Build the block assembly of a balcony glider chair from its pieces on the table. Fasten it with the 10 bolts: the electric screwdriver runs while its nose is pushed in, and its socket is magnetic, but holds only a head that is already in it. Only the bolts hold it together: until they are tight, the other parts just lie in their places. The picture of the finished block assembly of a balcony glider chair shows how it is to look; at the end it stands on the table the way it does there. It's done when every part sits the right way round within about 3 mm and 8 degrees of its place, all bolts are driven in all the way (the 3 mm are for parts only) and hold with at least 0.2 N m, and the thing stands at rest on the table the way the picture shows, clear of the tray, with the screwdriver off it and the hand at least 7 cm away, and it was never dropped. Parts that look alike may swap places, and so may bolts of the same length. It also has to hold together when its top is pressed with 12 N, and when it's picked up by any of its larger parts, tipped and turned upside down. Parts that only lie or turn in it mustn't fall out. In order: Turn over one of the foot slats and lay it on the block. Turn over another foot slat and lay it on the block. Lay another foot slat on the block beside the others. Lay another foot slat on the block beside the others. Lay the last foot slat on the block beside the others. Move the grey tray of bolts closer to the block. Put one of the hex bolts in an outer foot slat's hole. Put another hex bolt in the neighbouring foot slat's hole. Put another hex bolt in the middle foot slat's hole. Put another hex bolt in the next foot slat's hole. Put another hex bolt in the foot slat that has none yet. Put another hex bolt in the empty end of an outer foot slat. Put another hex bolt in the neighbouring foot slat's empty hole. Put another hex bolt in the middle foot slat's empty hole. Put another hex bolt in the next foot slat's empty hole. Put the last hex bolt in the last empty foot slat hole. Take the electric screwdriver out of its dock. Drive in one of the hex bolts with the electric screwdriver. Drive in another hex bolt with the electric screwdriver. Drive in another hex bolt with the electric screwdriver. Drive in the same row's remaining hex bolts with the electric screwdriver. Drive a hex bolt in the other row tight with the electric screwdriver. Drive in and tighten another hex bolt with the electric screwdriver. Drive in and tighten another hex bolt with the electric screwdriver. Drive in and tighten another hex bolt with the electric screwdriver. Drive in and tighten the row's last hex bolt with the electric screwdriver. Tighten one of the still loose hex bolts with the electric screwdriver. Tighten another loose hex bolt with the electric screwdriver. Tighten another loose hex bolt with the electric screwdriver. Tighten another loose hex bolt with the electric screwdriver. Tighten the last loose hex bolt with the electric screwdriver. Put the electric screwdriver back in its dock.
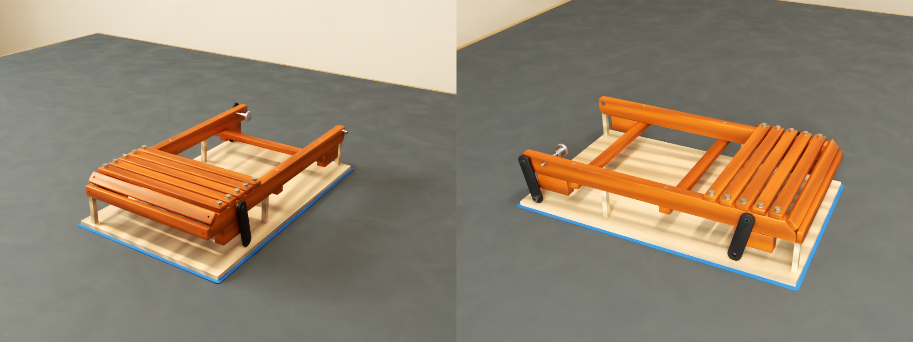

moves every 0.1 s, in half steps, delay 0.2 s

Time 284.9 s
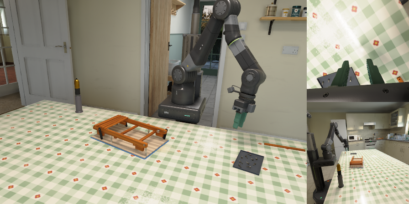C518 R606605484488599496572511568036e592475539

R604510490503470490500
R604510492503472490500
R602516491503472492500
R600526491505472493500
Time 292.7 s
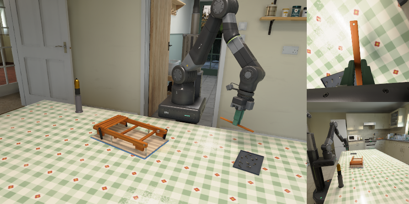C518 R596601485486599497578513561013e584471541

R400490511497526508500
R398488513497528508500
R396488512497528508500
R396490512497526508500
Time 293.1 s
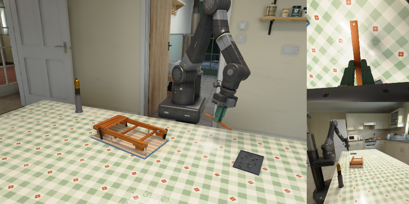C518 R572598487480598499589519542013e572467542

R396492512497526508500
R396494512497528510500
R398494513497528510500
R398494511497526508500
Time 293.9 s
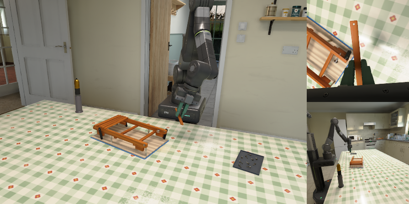C518 R528596492470595506595530503013e554465541

R398496509499526508500
R397496506499526510500
R396498508499526510500
R398502511499526508500
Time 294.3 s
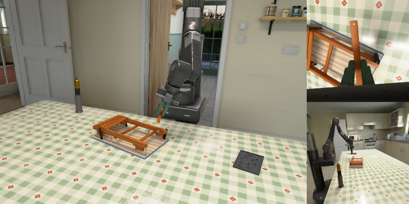C518 R506595494467594511593534484013e544467538

R398504511499524508500
R398510511499524508500
R402522509499524508500
R407534507499524508500
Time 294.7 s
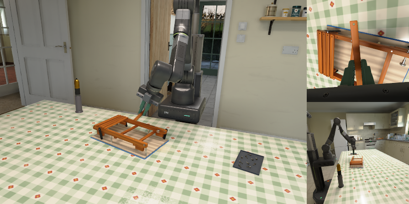C518 R484596497465592517586539467013e532470534

R417542507499520508500
R433544506499516506500
R461540504
R486532500500504502500
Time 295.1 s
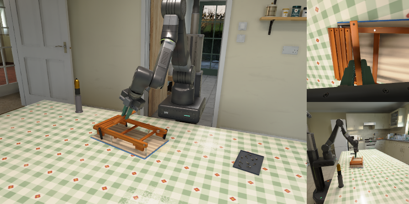C518 R466602499464591522578542454013e523476528

R500516500
R502504500
hold
hold
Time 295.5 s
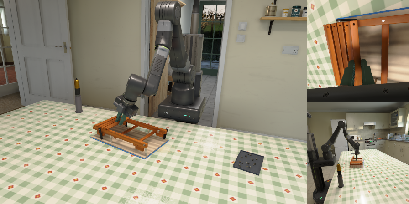C518 R461609499464590524575543451013e518481524

hold
hold
R502502500
R500504498
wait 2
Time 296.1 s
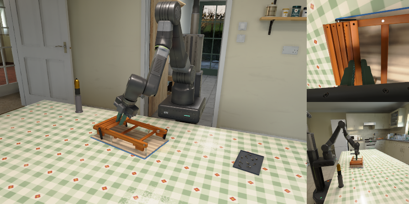C518 R461609499464590524575543451013e517482523

R502498502
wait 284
R502498502500500500507
hold
hold
R500500500
hold
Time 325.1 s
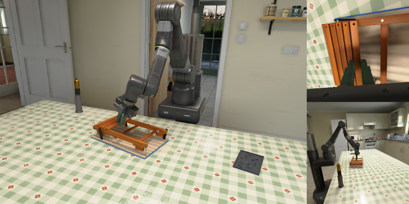C518 R461609499464590524575543451013e517482523

R502492500
R506478499
R517462492
R532450486498500500500
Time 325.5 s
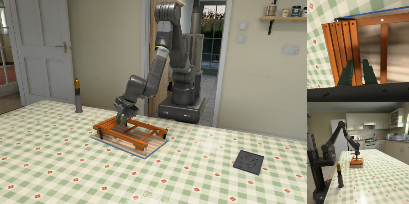C518 R461609499464590524575543451020e518481524

R553450480496500500500
R576462472492500497500
R592476468491500495500
R598484467493500495500
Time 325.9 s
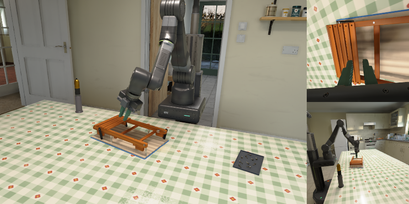C518 R470599495464591522576542450020e527474529

R598492467493500495500
R596500467491498495540
R594504468491498493540
R596506469493500493540
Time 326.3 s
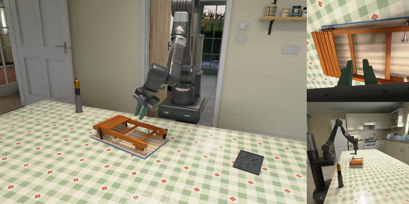C518 R491596487467593516577536448020e538472530

R598508469493500493540
R598508469493500493540
R596508467493500491536
R597510465493500491500
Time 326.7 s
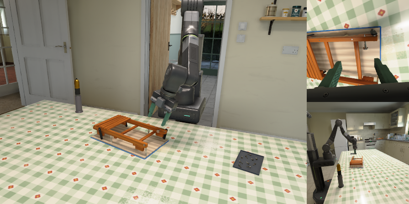C518 R511598480471595510579530446084e548472529

R596510467493500491500
R596510469493498491500
R594508468493498489500
R594510466495498489500
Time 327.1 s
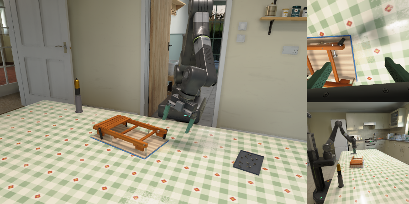C518 R529600473475597506580524445110e555473527

R597510465495500489500
R596510467497500490500
R596510469497498490500
R596512469497498490500
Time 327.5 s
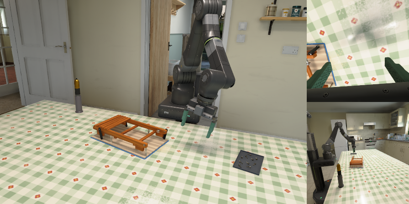C518 R553603464482598502582516445110e566476524

R596512471497498490500
R596510469497498488500
R594514466497498488500
R592522466499498490500
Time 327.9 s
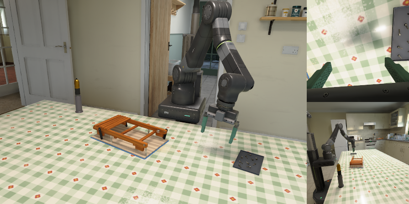C518 R574605457489599500584509446110e575481520

R588528470499498490500
R579532475499498490500
R561528481499500492500
R540518486501500494500
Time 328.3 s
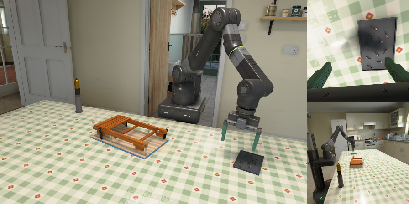C518 R593611450497600500585503447110e584489515

R521508492
hold
hold
hold
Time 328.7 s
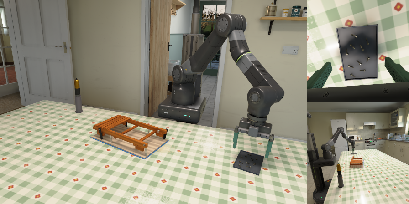C518 R601615447500600500585500447110e587493513

hold
R500498502
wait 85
R500502502
R500512500
R498526498
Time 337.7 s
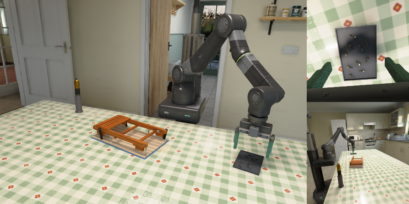C518 R601615447500600500585500447110e587493513

R498540498
R498542500
R500534502
R500520502
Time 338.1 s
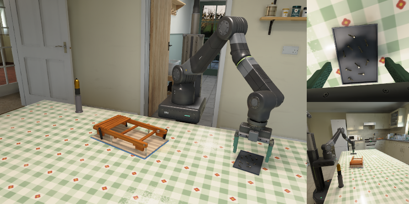C518 R601621446500600500585500447110e588498509

hold
hold
R498498502498500500478
hold
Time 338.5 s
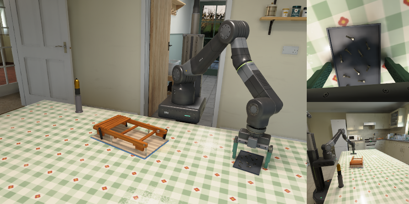C518 R601626446500600500585500447110e589500508

hold
hold
hold
hold
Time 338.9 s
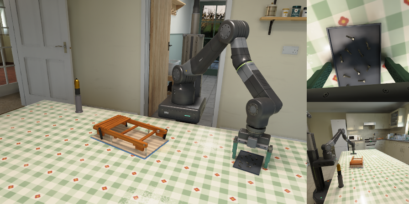C518 R601626446500600499585500447098e589499508

hold
hold
R500498502500500500490
hold
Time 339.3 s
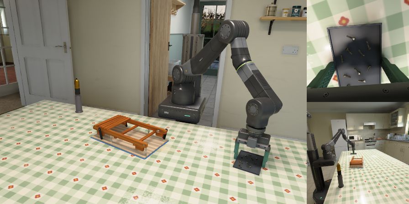C518 R601626446500600499585500447096e589499508

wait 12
R500494502
R500484502
R496472504500504498500
R491460509500516498500
R485452512500526500500
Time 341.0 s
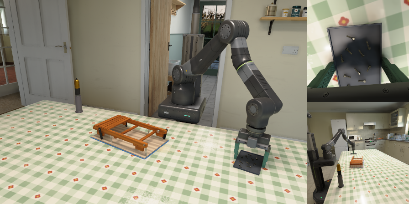C518 R601625446500600500585500447096e588498509

R480458516500532500500
R478470518500536500500
R478476518500536500500
R480472518500536500500
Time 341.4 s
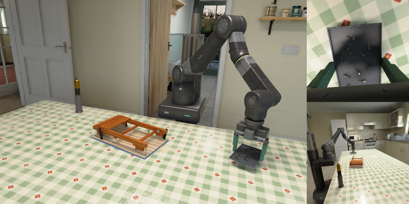C518 R598617449500600500572500431096e585492513

R478470520498536500500
R478470520500536500500
R478470518500536500500
R478472516500536500500
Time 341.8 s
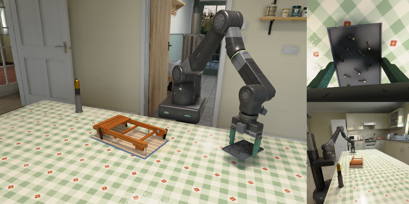C518 R594614452500600500554500416096e583488516

R478474518500536500500
R478478518500536500500
R478482518500536500500
R478486520500536500500
